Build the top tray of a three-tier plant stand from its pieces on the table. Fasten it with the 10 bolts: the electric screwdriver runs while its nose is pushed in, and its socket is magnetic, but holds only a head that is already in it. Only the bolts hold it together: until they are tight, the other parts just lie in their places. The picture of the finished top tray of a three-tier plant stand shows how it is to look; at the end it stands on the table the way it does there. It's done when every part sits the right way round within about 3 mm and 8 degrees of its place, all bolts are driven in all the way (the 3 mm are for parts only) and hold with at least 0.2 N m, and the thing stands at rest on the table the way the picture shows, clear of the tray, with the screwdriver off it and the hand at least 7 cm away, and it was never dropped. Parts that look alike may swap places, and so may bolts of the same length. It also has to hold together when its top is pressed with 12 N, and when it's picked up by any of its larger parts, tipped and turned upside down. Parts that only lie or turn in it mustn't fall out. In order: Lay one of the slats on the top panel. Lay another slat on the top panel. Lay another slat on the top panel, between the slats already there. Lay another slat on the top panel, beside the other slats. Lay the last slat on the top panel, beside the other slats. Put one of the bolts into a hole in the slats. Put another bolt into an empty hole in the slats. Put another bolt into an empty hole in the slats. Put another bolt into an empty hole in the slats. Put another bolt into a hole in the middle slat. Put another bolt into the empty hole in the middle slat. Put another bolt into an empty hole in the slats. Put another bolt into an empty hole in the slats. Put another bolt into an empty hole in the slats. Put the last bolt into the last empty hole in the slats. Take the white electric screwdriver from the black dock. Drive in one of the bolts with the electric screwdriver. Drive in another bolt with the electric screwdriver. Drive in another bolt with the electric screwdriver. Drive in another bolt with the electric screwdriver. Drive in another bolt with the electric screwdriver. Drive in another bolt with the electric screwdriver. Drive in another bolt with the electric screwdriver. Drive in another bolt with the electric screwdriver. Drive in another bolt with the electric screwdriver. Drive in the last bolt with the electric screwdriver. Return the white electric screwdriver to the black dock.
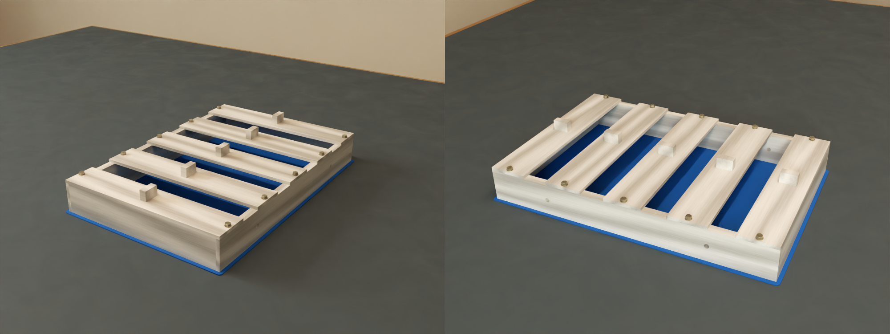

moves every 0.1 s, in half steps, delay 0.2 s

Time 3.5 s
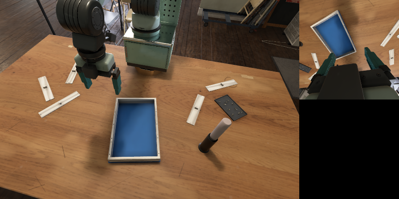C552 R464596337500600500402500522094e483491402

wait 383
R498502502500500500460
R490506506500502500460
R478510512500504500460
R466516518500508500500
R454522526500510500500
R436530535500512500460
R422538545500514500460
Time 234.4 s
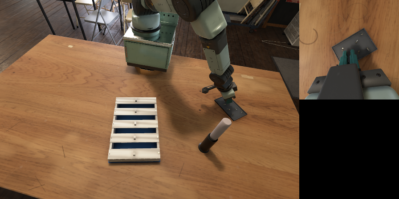C552 R609654372561579506509500400011e527540368

R498514500502500470500
R498514500502500478500
R500514500502500486500
R500512500502500492500
R500510500
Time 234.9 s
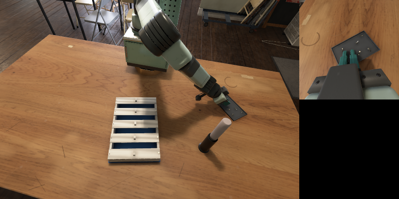C552 R609658372576565507509500400011e508561360

R500504500
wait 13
R500500500500500500489
hold
hold
hold
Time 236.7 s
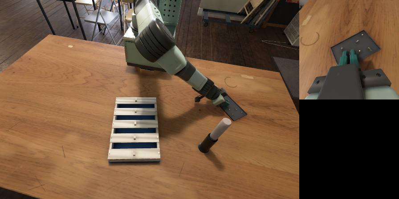C552 R609658372576564507509500400011e506564360

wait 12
R500496500
R500490500
R492480500500500502500
R478470500498500506500
R454468498498500514500
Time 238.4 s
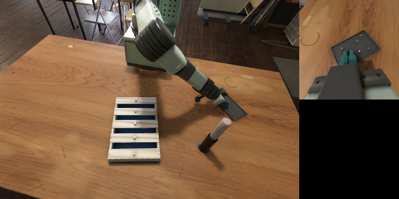C552 R608656372576564507509500400006e506561360

R428474499498498522500
R406482499498498528500
R392486499498500532500
R388490497498500534500
R382490497498500536500
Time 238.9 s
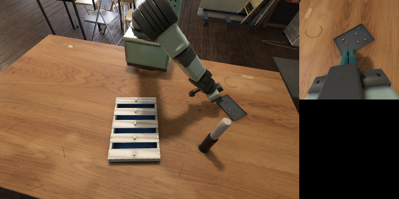C552 R589650372563578506509499400006e505539364

R382490499496500536500
R384488499496500536500
R382488499498500536500
R384488497498500536500
R382486497498500536500
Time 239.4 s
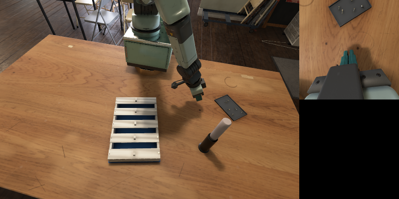C552 R560647371537593503509500400006e507518374

R382484499496498536500
R384484501496498536500
R392486499498500534500
R402488497498500530500
R416494499498500526500
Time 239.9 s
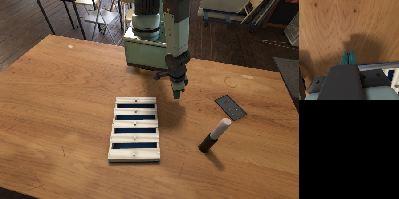C552 R530644370508600500510499400006e513506384

R436502499498500520500
R458512498500500514500
R476518500500500508500
R490518500
R498516500
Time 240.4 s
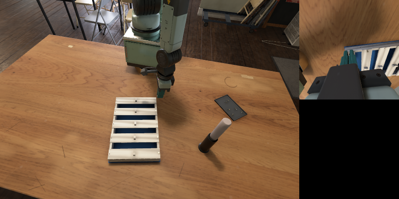C552 R516645370492600499509500400006e519506386

hold
hold
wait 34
R500502500
R498506500
R498510500
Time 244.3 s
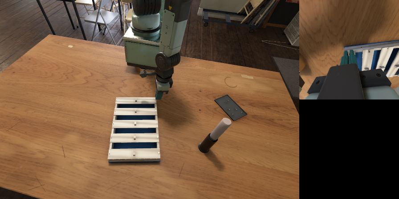C552 R515647370492600499509500400006e520508384

R498512500
R500512498
R500510498
R500508500
hold
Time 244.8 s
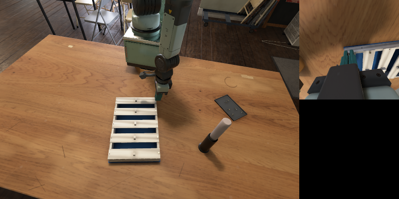C552 R515650369492600499509500400006e521510382

hold
hold
hold
hold
hold
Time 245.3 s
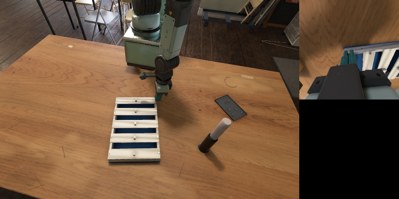C552 R515650369492600499509500400006e521511383

R498502500
hold
R496502502
hold
R494502500500500502500
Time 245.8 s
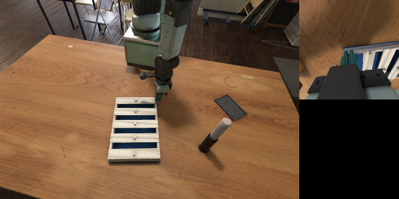C552 R515650369492600499509500400006e521510382

R496504500500500504500
R500504500498500512500
R502504500498500522500
R502504500498500528500
R502504500498500528500
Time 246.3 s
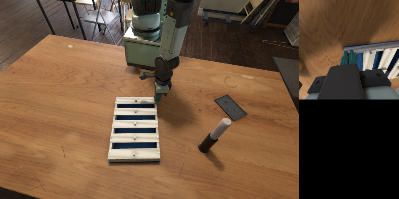C552 R514650369484599498510500400006e530512384

R502504502498500528500e598534539
R502504502498500526500
R502502500498500516500
hold
R500500500
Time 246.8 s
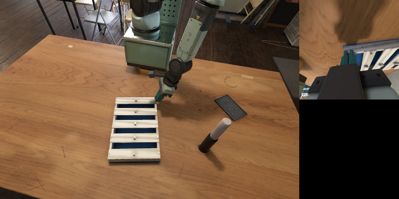C552 R515651370463593497509500400006e551519393

hold
hold
R500500500500500500514
R500500500500500500505
hold
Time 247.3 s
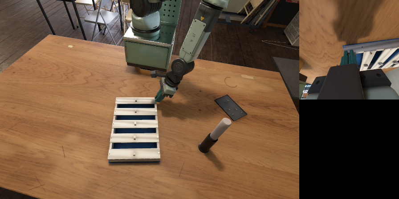C552 R515651370463593496509500400006e551519393

hold
hold
hold
hold
hold
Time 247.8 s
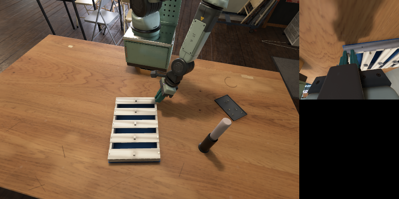C552 R515651370463593496509500400011e551519393

hold
hold
hold
hold
hold
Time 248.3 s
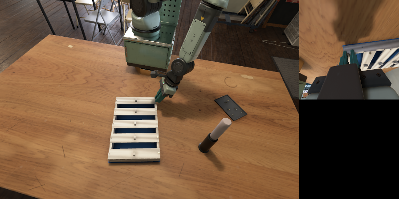C552 R515651370463593496509500400011e551519393

hold
hold
hold
hold
hold
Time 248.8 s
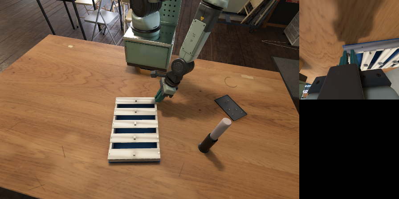C552 R515651370463593496509500400011e551519393

hold
hold
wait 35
R500494500
R500486500
R510478500500502498500
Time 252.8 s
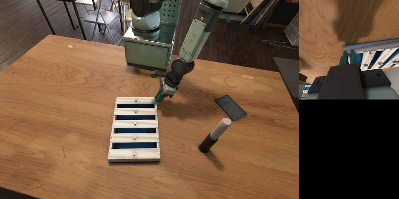C552 R515651370463593496509500400011e551519393

R526476500500506494500
R552482500500510488500
R578490497500516482500
R596498497502520480500
R610502497500524476500
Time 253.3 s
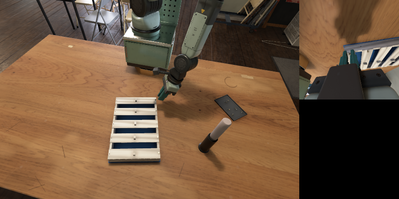C552 R524646369470595499503499400011e547513395

R614504497498524474500
R618504495496526472500
R616504493496526474500
R616504493496526474500
R618504491494524474500
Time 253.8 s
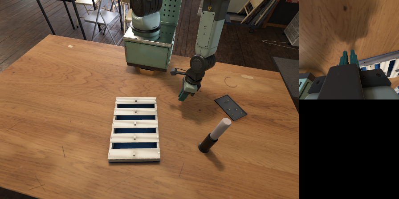C552 R550647369489599501483499401011e545512394

R614502491492524476500
R616502491492526476500
R614504493490524476500
R614504489488524476500
R616502491488524476500
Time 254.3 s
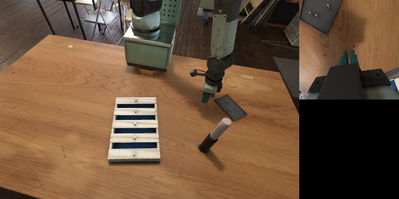C552 R580648367510599496461500408011e550516395

R610502489488524476500
R608502491486524478500
R596500491486522482500
R584500493488518484500
R564504493490514488500
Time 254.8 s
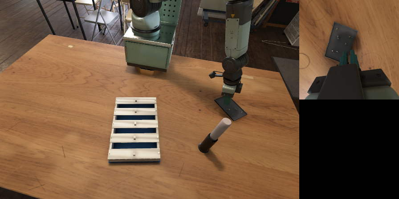C552 R611648365527594479441499419011e563523403

R546508494492510492500
R530510498496506494500
R512512498
R500512500
hold
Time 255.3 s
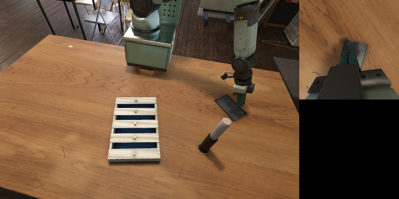C552 R622650364532591472435500424011e569528408

hold
hold
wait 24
R500502500498500498500
R500504500494500494500
R500508500488500488500
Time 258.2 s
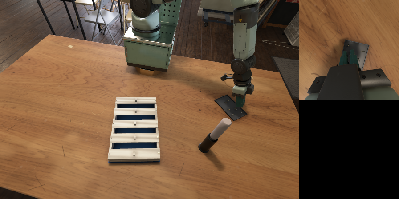C552 R621651364532591472435500424011e569529407

R500512500484500482500
R500516500480500476500e482520456
R500518500476500472500
R498518500476500472500
R500514502478500474500
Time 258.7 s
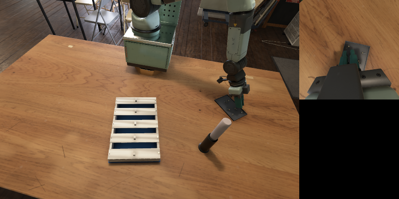C552 R622654364545581461435500424011e566533400

R500514502482500480500
R500516502488500486500
R500512500494500492500
R500510498
R500508500
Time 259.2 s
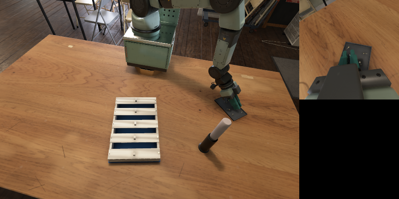C552 R621658364558565450435500424011e566541396

hold
hold
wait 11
R500500500500500500489
hold
hold
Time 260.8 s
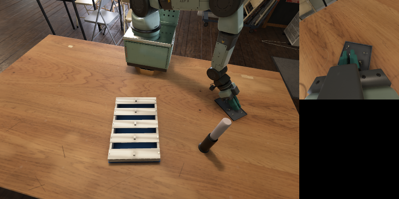C552 R621659364558564450434500424011e567542395

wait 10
R500498500
R500490500
R494480498500500502500
R482470494504500504500
R460468488508502508500
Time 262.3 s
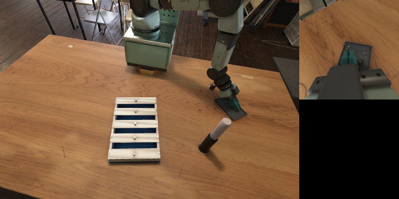C552 R621657364558564450434500424006e566540396

R438474481510504512500
R416482475514506516500
R404488473518508518500
R396490471520508520500
R396492471520508520500
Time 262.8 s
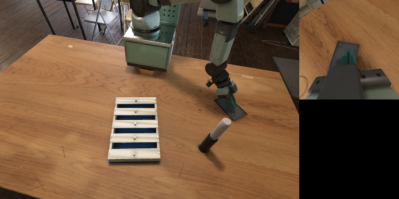C552 R604651359548575455431500427006e556528392

R392492469520508520500
R392492469520508520500
R392492469520508520500
R394490469520508520500
R394490471522508518500
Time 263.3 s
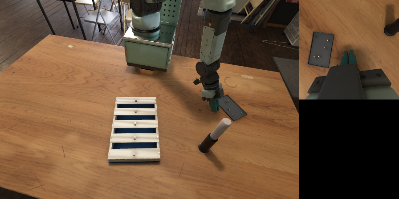C552 R580649352533588465427500431006e540518386

R396490471522506518500
R394488469522506518500
R396488471520508518500
R392486469522508518500
R394488471522508518500
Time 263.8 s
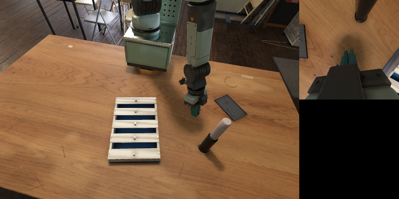C552 R550646343515597482422500437006e524514381

R394488471522508516500
R400490473520506516500
R410492475518506514500
R424496481516506512500
R442502486512504510500
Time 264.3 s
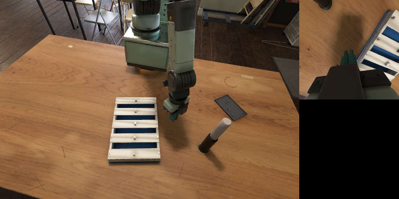C552 R524643336500600500419500442006e512515377

R462510490508502506500
R478518494504502504500
R492520498
R498516500
hold
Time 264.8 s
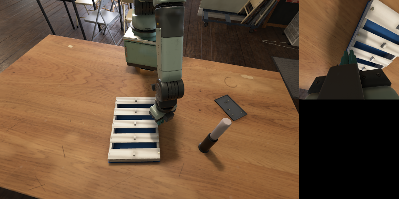C552 R515646334495600507417500444006e510519374

hold
R502500500
hold
hold
hold
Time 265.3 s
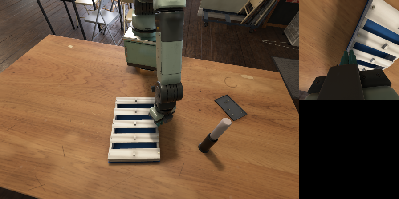C552 R515647333495600506417499444006e510520373

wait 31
R500504500
R500510502
R500514502
R500514502
R500510500
R498508500
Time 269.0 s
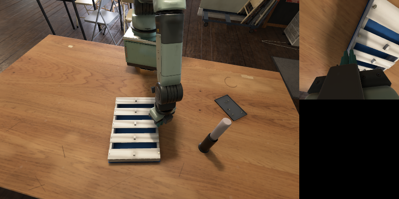C552 R515649334495600506417500444006e510521372

hold
hold
R500502500
hold
hold
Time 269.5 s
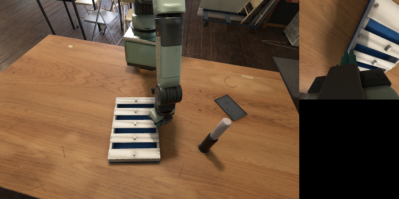C552 R515650334495600506417500444006e510522372

hold
hold
R498502502
hold
R496502504
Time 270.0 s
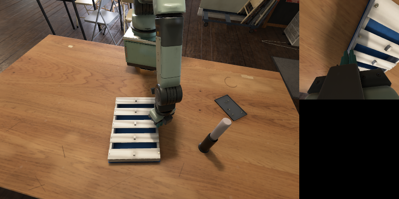C552 R515650334495600506417499444006e510522372

R496502504502500500500
R496504506
R500504502506500504500
R500504500512500510500
R500504500518500512500
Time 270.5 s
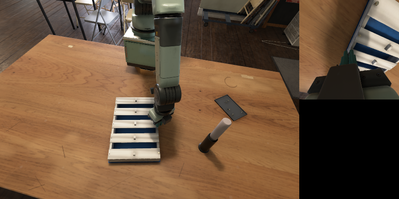C552 R514650334495600507417500444006e510522372

R500504498520500514500
R500504498522500514500
R500504498522500514500
R500504498514500510500
R500502500
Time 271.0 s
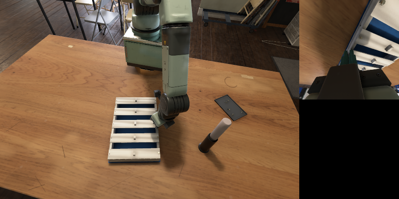C552 R515651334483595526417500444006e516531369

hold
hold
hold
R500502500500500500514
R500502500500500500505
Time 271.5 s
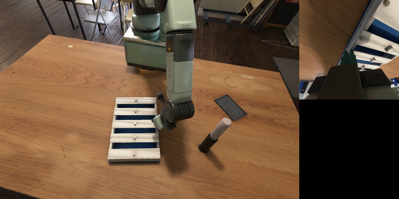C552 R515651334481594528417500444006e517532368

hold
hold
hold
hold
hold
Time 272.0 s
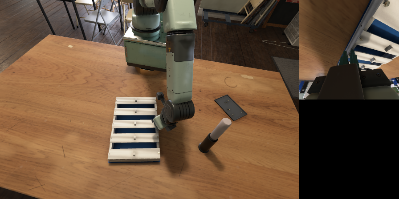C552 R515651334481594528417500444011e517532368

hold
hold
hold
hold
hold
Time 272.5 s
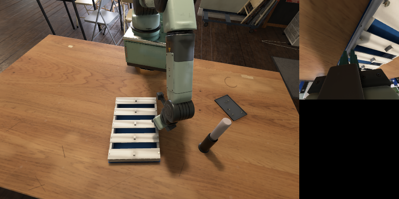C552 R515651334481594528417500444011e517532368

hold
hold
hold
hold
hold
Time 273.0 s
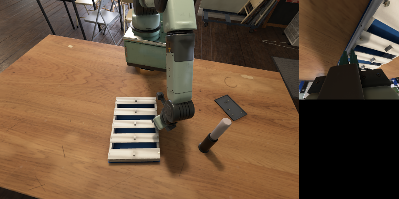C552 R515651334481594528417500444011e517532368

hold
hold
hold
hold
hold
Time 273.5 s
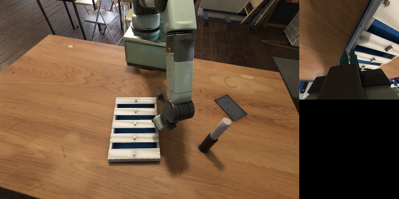C552 R515651334481594528417500444011e517532368

hold
hold
hold
hold
hold
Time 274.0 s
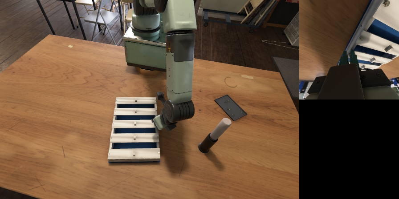C552 R515651334481594528417500444011e517532368

hold
hold
hold
hold
hold
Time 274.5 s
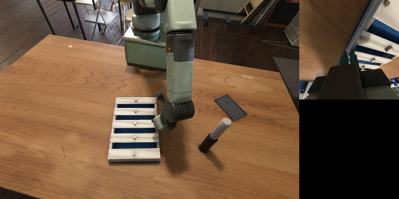C552 R515651334481594528417500444011e517532368

hold
hold
hold
hold
hold
